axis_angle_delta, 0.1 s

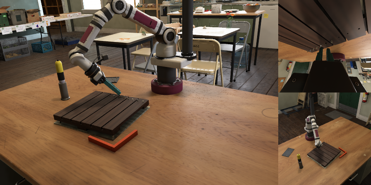R 299 -79 79, -52 39 -76, -61 -79 0, 12. Camera 1049 673 506, -71 -59 -38, -62 78 -7

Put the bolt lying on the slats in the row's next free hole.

position: -0.2 -0.1 -0.8; rotation: 0.25 0.32 0.91 7.6
